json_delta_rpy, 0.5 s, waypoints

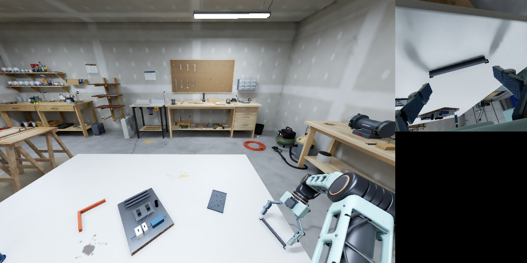R 435 -240 41, -22 59 -78, -94 -35 0, 138. Base. Camera 13 135 719, 93 0 -37, 0 -100 0

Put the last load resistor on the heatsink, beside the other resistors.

{"arm": {"position": {"x": 3.7, "y": -0.5, "z": -28.6}, "rotation": {"roll": 0.5, "pitch": 0.0, "yaw": 0.0}}, "base": {"forward": 0.1, "left": -0.3, "turn_left": 0.0}}
